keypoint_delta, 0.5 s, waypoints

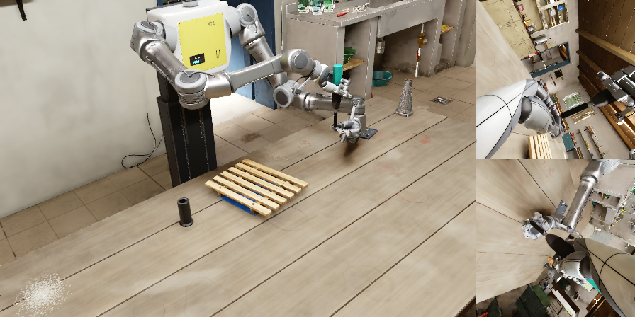R 347 551 1336, 85 32 -42, 25 47 85, 0, tips 25 80 121, 25 84 103, 6 48 80, -12 46 77. L 301 699 1377, -86 -28 -43, -43 -3 90, 0, tips 19 -45 122, 20 -57 123, 7 -48 68, -11 -46 60. Base. Camera 876, -4 50 87, 100 7 0

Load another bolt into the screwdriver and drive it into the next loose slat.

R502497511473502463479502461t504516488i500494499m499500496r500501497 L499500501498499504502500496t501491496i502508496m500500500r500500501 B499500500
